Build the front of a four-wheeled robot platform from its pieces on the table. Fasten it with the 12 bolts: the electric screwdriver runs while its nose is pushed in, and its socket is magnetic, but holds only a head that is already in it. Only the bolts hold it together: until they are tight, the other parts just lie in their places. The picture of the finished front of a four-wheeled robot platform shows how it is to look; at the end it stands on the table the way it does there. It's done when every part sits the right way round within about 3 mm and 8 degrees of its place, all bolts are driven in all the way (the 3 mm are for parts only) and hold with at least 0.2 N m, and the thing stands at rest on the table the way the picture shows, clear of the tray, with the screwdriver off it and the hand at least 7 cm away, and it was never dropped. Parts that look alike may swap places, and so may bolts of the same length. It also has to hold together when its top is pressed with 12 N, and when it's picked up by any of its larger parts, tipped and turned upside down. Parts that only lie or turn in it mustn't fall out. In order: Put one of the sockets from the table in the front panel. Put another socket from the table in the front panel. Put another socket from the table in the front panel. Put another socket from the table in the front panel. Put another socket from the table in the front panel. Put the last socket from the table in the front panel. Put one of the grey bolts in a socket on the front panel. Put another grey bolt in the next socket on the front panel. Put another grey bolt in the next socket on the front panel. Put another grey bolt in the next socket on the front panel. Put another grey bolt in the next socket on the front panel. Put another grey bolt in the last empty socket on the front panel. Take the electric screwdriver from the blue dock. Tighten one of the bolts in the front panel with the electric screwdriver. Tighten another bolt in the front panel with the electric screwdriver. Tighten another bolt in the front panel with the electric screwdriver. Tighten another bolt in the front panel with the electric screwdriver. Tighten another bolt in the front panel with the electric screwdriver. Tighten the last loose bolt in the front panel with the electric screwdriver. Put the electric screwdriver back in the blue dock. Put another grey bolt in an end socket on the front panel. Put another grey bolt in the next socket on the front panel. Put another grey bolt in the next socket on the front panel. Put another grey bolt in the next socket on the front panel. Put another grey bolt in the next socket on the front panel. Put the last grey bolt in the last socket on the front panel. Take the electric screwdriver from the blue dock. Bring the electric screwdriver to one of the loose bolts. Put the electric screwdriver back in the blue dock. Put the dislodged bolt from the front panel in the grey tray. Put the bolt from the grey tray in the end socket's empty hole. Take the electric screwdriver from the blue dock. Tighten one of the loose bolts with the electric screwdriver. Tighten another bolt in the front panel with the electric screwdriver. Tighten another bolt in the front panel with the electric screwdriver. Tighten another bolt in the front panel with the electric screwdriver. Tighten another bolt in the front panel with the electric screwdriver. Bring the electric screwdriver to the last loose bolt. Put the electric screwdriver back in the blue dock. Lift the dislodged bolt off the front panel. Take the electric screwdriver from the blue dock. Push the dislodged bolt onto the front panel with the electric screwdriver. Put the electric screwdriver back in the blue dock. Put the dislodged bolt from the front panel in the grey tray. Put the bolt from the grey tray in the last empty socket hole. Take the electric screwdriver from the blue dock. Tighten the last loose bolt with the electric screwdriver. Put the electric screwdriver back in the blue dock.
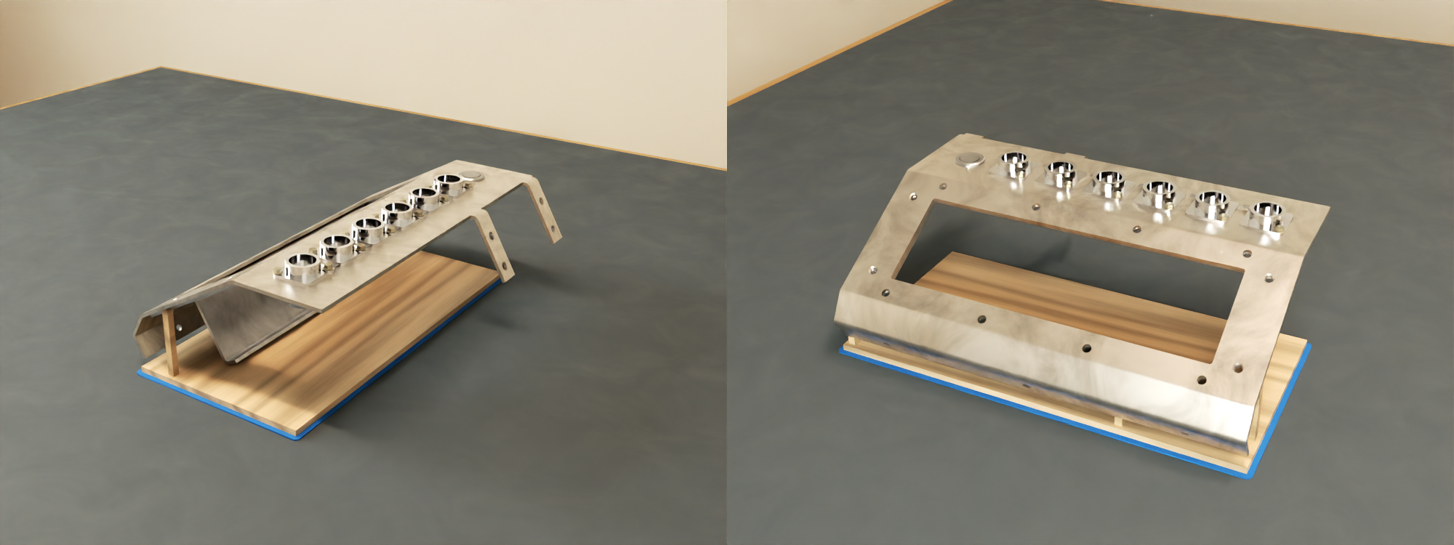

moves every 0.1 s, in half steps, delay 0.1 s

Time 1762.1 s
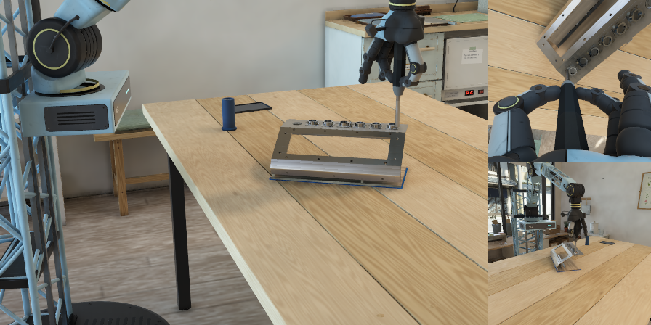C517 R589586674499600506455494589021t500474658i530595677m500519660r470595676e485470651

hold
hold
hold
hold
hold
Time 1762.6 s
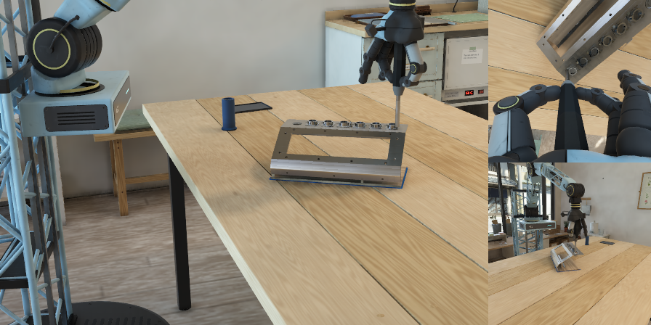C517 R589586674499600506455494589021t500474658i530595677m500519660r470595676e485470651

hold
hold
hold
hold
hold
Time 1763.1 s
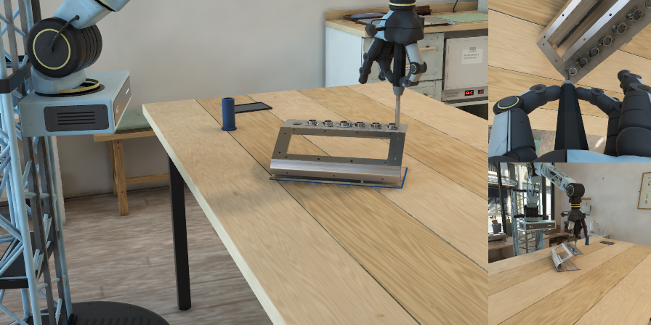C517 R589586674499600506455494589021t500474658i530595677m500519660r470595676e485470651

hold
hold
hold
hold
hold
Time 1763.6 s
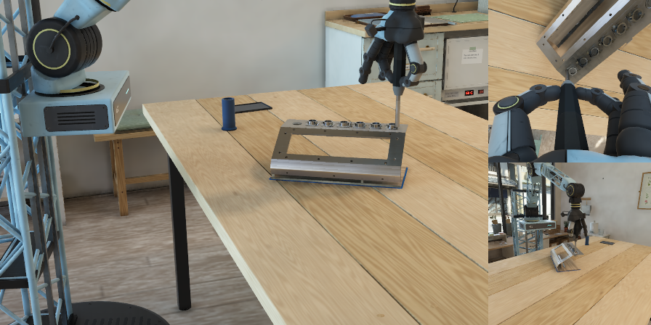C517 R589586674499600506455494589021t500474658i530595677m500519660r470595676e485470651

hold
hold
hold
hold
hold
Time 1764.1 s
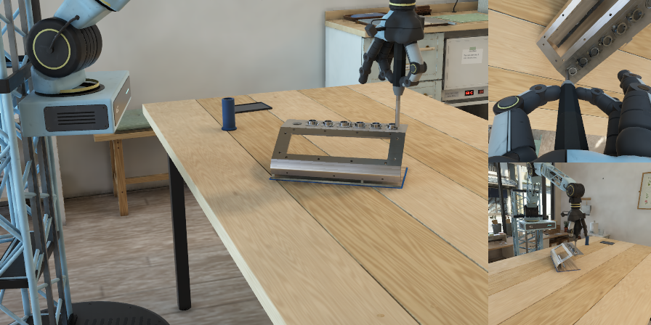C517 R589586674499600506455494589021t500474658i530595677m500519660r470595676e485470651

hold
hold
hold
hold
hold
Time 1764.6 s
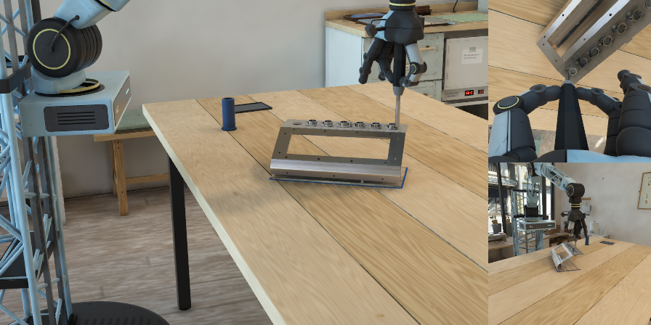C517 R589586674499600506455494589021t500474658i530595677m500519660r470595676e485470651

hold
hold
hold
hold
hold
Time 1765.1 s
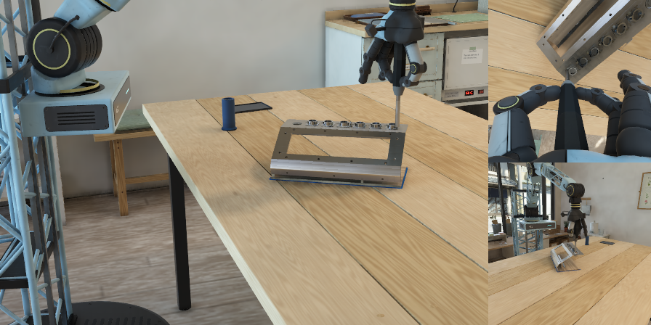C517 R589586674499600506455494589021t500474658i530595677m500519660r470595676e485470651

hold
hold
hold
hold
hold
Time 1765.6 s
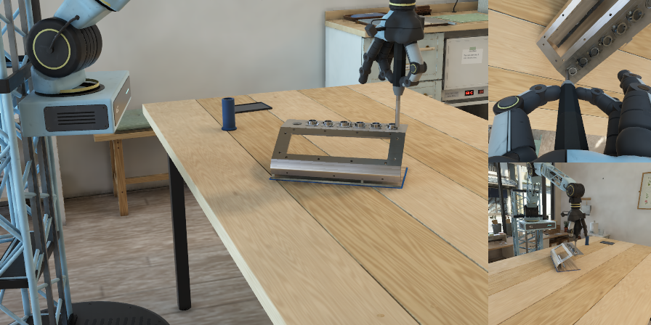C517 R589586674499600506455494589021t500474658i530595677m500519660r470595676e485470651

hold
hold
hold
hold
hold
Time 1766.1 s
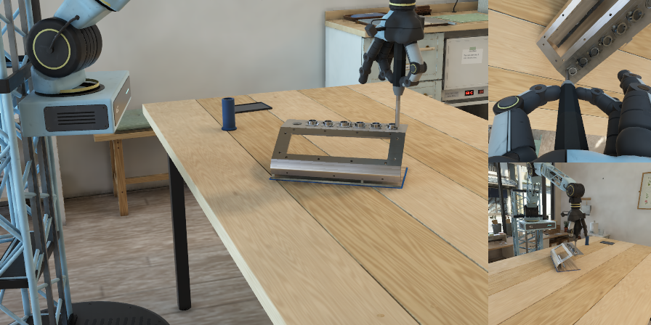C517 R589586674499600506455494589021t500474658i530595677m500519660r470595676e485470651

R500498500
R500496500
R500492500
R500490500
R500488500
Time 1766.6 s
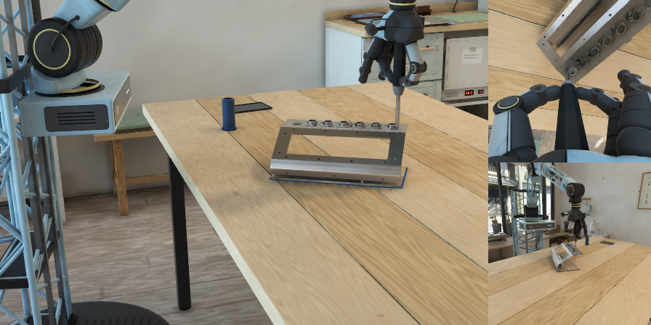C517 R589585674498600506455494589021t500474658i530595677m500519660r470595676e485470651

R498488499
R503492497
R508494496
R511496496
R509498495
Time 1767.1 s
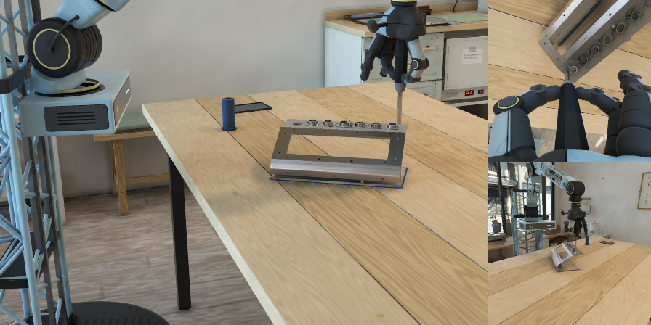C517 R591583674499600506455494589021t500474658i530595677m500519660r470595676e485470651

R505498497
hold
hold
hold
hold
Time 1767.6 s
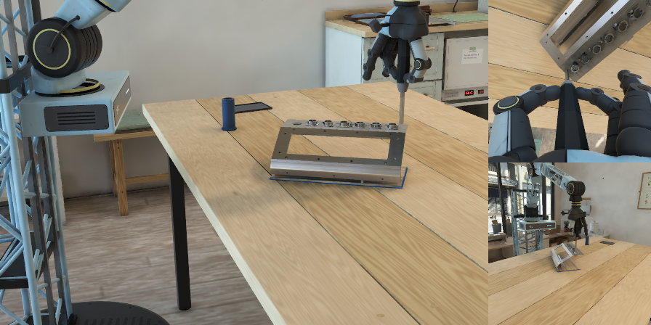C517 R592584673498600506455494589021t500474658i530595677m500519660r470595676e486471651

hold
hold
hold
hold
hold
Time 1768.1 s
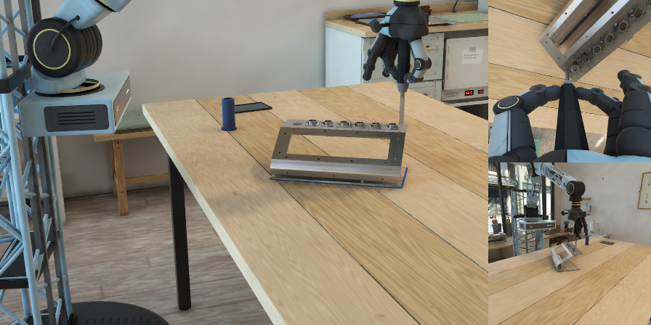C517 R592584673499600506455494589021t500474658i530595677m500519660r470595676e486471651

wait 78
R500500500
R500506500
R498510499
R498510499
R500506500
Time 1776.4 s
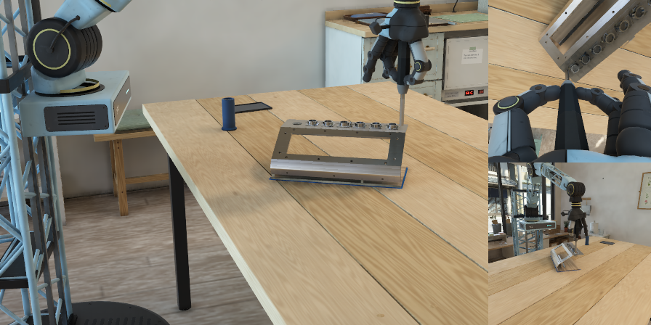C517 R592585673499600506455494589021t500474658i530595677m500519660r470595676e487472651

R499506502
R499504502
R500502500
hold
R500500500
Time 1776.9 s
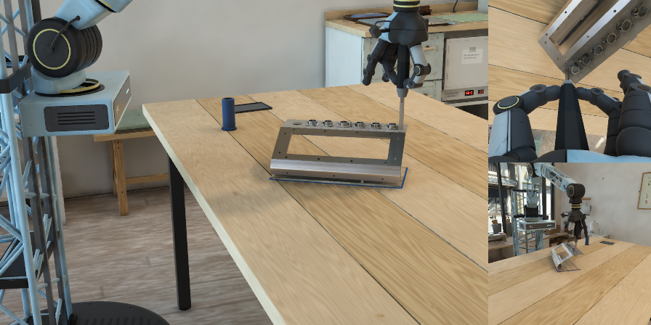C517 R592587673499600506455494589021t500474658i530595677m500519660r470595676e487472651

hold
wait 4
R500500500
hold
hold
hold
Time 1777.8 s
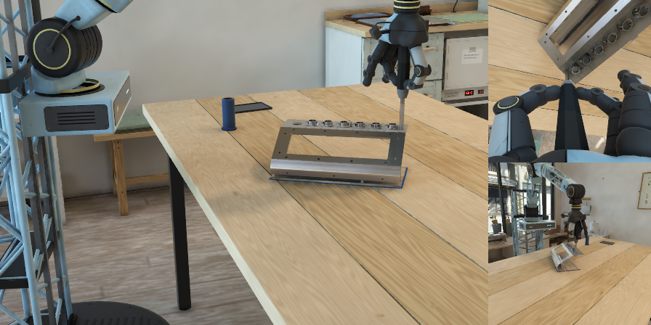C517 R592587673499600506455494589021t500474658i530595677m500519660r470595676e487473651

hold
R500500500
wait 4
R499500502
hold
R500502500
R500498500
hold
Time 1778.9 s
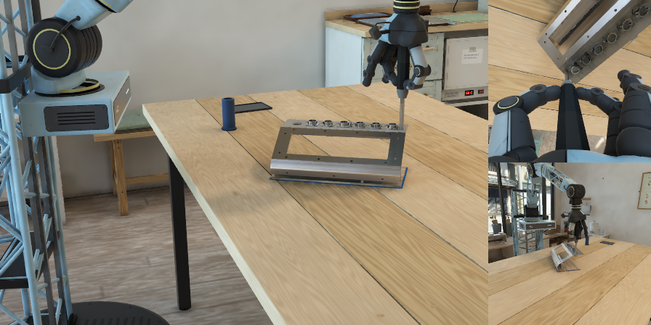C517 R592588674499600506455494589021t500474658i530595677m500519660r470595676e487473651

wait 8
R498498499
hold
hold
hold
R500498500
hold
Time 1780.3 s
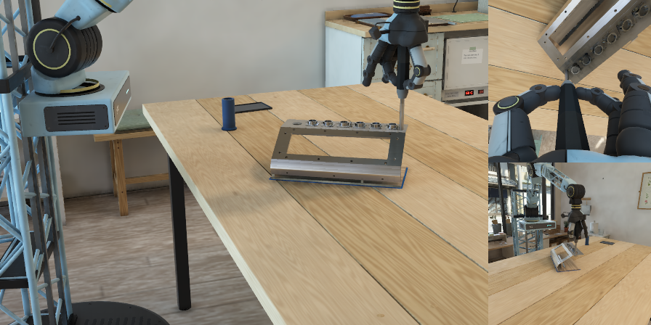C517 R592587674499600506455494589021t500474658i530595677m500519660r470595676e487473651

hold
hold
hold
hold
hold
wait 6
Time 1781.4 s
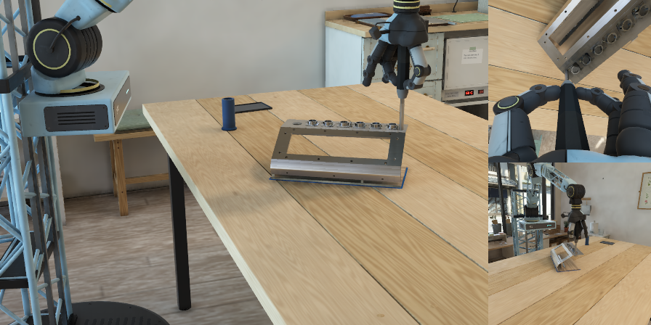C517 R592587674499600506455494589021t500474658i530595677m500519660r470595676e487473651

hold
hold
hold
hold
hold
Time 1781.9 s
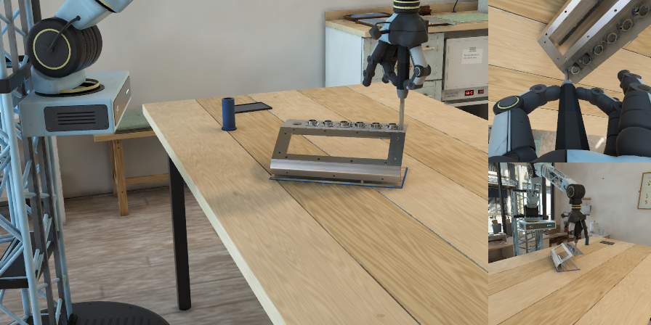C517 R592587674499600506455494589021t500474658i530595677m500519660r470595676e487473651

hold
hold
hold
hold
hold
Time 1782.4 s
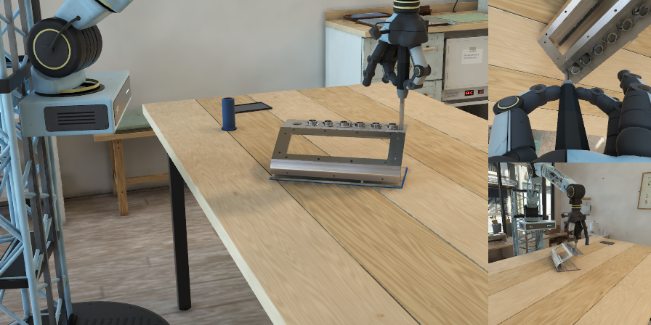C517 R592587674499600506455494589021t500474658i530595677m500519660r470595676e487473651

hold
hold
hold
hold
hold
hold
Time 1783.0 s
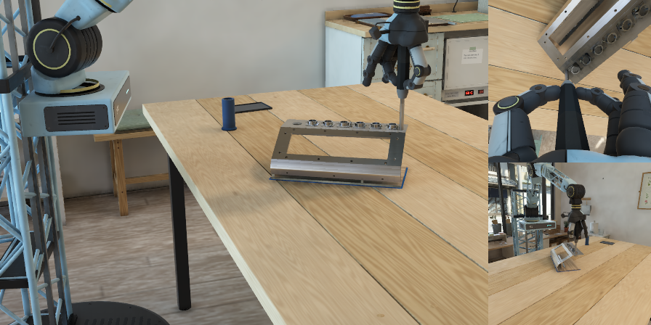C517 R592587674499600506455494589021t500474658i530595677m500519660r470595676e487473651

hold
hold
hold
hold
hold
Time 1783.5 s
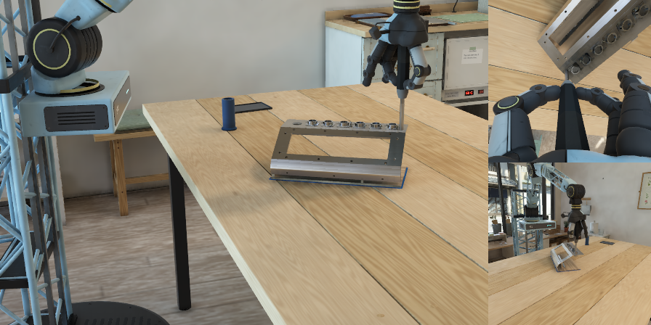C517 R592587674499600506455494589021t500474658i530595677m500519660r470595676e487473651

hold
hold
hold
hold
hold
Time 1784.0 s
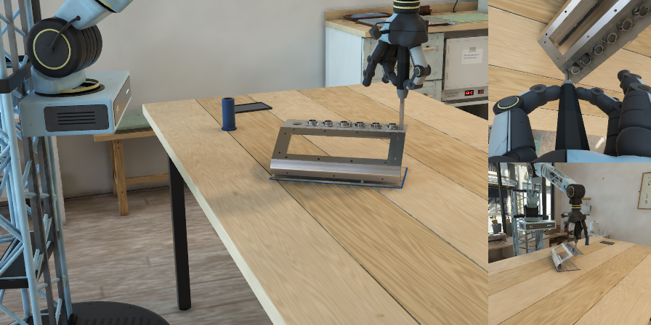C517 R592587674499600506455494589021t500474658i530595677m500519660r470595676e487473651

hold
hold
hold
hold
hold
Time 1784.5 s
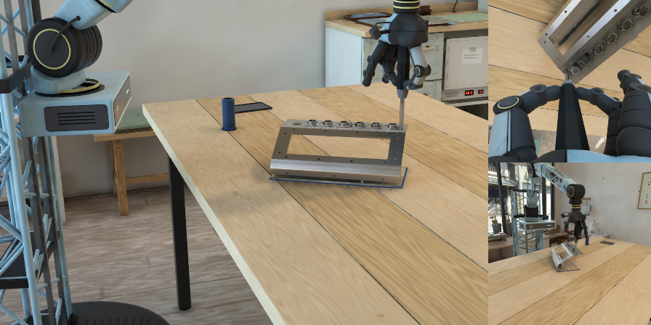C517 R592587674499600506455494589021t500474658i530595677m500519660r470595676e487473651

hold
hold
hold
hold
hold
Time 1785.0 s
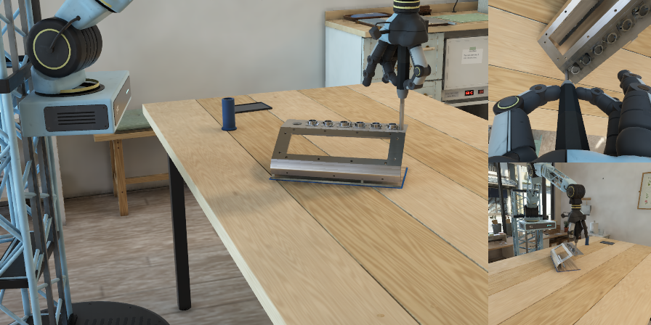C517 R592587674499600506455494589021t500474658i530595677m500519660r470595676e487473651

hold
hold
hold
hold
hold
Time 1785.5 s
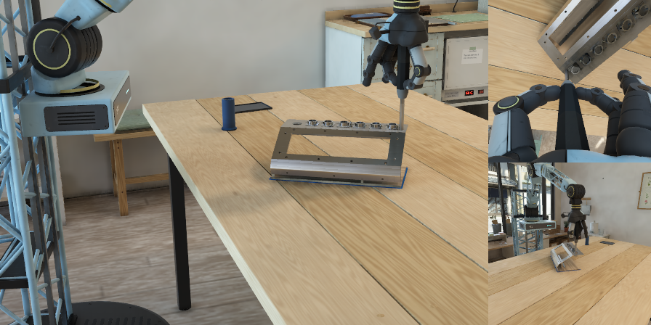C517 R592587674499600506455494589021t500474658i530595677m500519660r470595676e487473651

hold
hold
hold
hold
hold
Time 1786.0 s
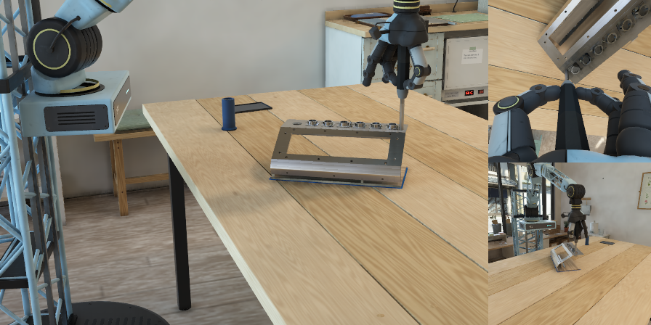C517 R592587674499600506455494589021t500474658i530595677m500519660r470595676e487473651

hold
hold
hold
hold
hold
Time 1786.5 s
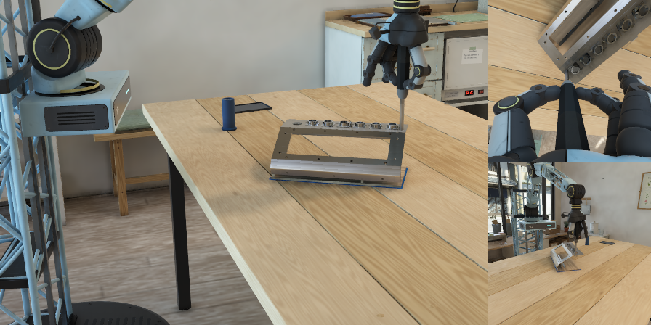C517 R592587674499600506455494589021t500474658i530595677m500519660r470595676e487473651

hold
hold
hold
hold
hold
hold
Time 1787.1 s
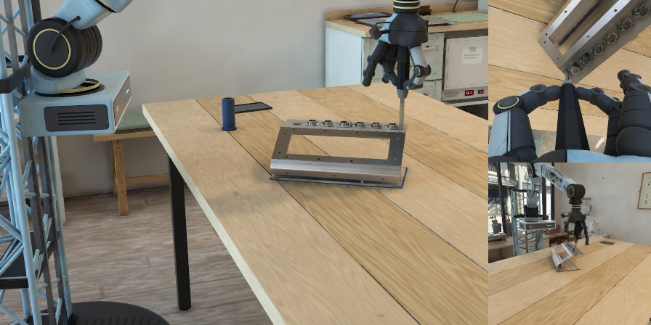C517 R592587674499600506455494589021t500474658i530595677m500519660r470595676e487473651

hold
hold
hold
hold
hold
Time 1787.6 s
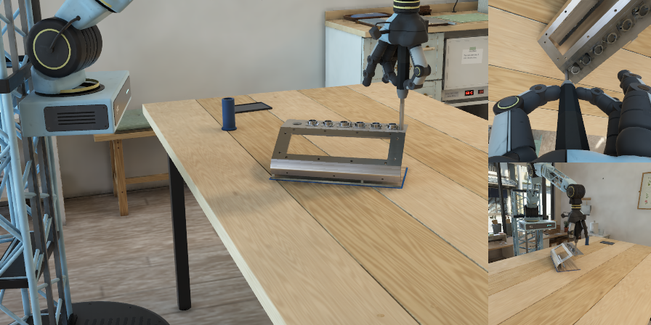C517 R592587674499600506455494589021t500474658i530595677m500519660r470595676e487473651

Rm500479488
hold
hold
hold
hold
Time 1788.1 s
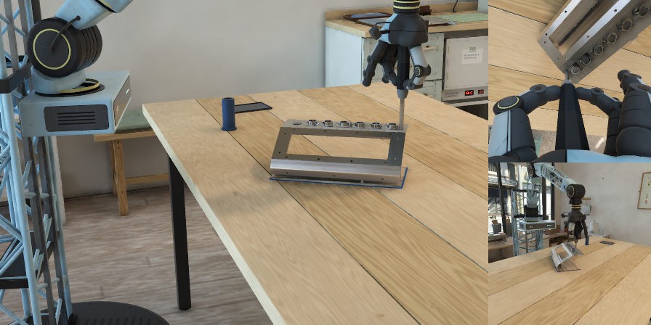C517 R592587674499600506455494589021t500474658i530595677m500519660r470595676e487473651

hold
hold
hold
hold
hold
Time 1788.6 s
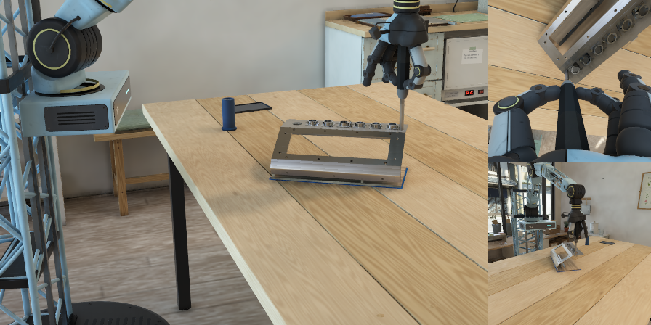C517 R592587674499600506455494589021t500474658i530595677m500519660r470595676e487473651

R500494500
R500490500
R500486500
R498486499
R500486497
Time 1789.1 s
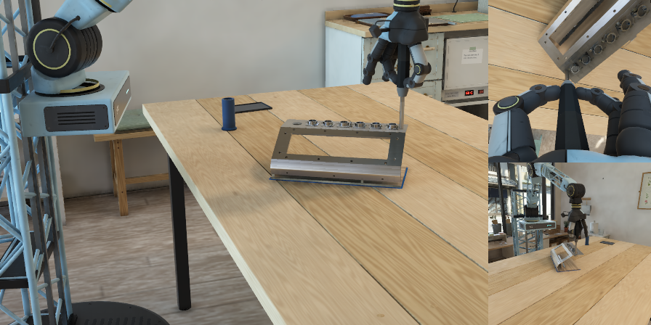C517 R592586674499600506455494589021t500474658i530595677m500519660r470595676e487472651

R500486497
R501488498
R501492498
R501494498
hold
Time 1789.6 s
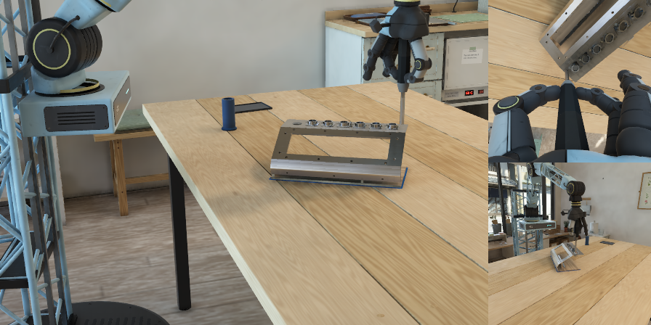C517 R592584673499600506455494589021t500474658i530595677m500519660r470595676e486471651

hold
hold
hold
hold
hold
hold
R500498500
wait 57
R496498502
R491500505
R488500505497500500500
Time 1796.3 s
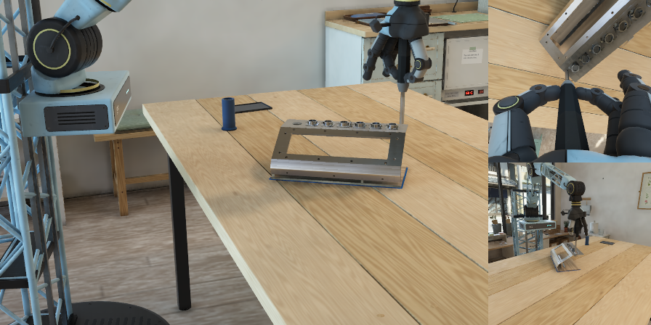C517 R591584673498600506455494589021t500474658i530595677m500519660r470595676e486471651

R488498505
R488498505
R492500504
R496502502
R500504500
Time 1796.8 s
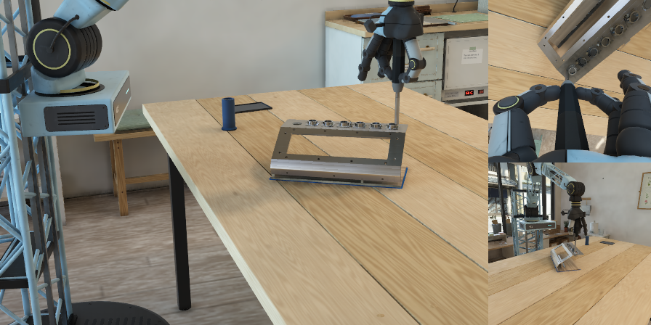C517 R589584674498600505455495589021t500474658i530595677m500519660r470595676e485469652

R500504500
R500502500
R500502500
R500502500
hold
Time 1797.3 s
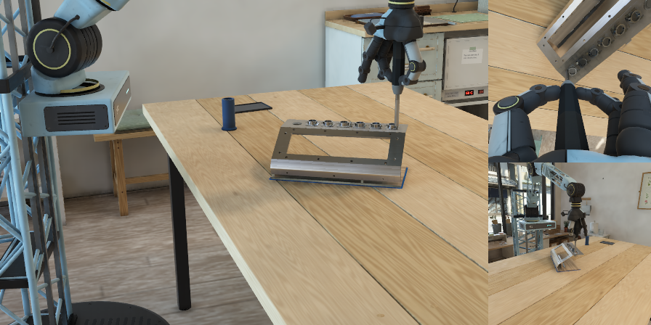C517 R589585674498600505455495589021t500474658i530595677m500519660r470595676e485470652

R500502500
hold
Rm500480489
Rt500512495
hold
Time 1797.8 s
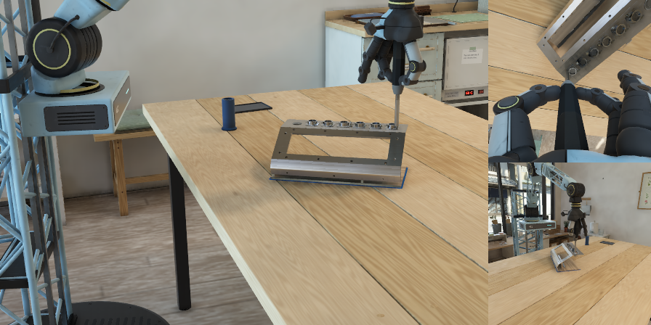C517 R589585674498600505455495589021t500474658i530595677m500519660r470595676e485470652

hold
hold
hold
hold
hold
hold
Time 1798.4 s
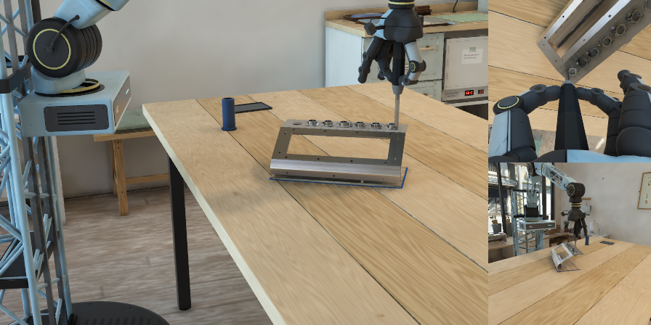C517 R589585674498600505455495589021t500474658i530595677m500519660r470595676e485470652

hold
hold
hold
hold
hold
